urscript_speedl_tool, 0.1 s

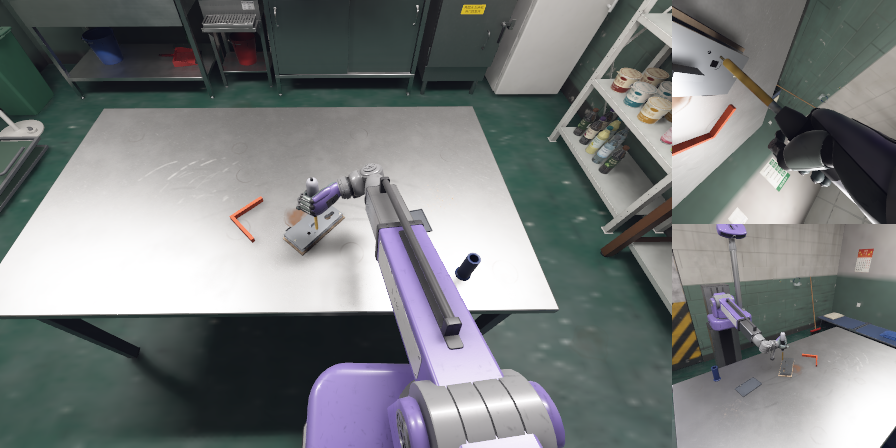R -118 711 589, -92 11 39, -36 22 -91, 0, tips 36 65 102, 19 32 74, 5 29 74, -8 26 69, -20 27 69. Base. Head 1 55. Camera 894, 0 82 57, 100 0 0

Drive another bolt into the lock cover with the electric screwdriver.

speedl(in_tool([0.023, 0.012, 0.003, 0.00, 0.00, 0.00]), a=5)
rq_move(255)
set_thumb([0.000, 0.000, 0.000])
set_index([0.000, 0.000, 0.000])
set_middle([0.000, 0.000, 0.000])
set_ring([0.000, 0.000, 0.000])
set_little([0.000, 0.000, 0.000])
set_base([0.000, 0.000, 0.00])
set_head([0.00, 0.00])
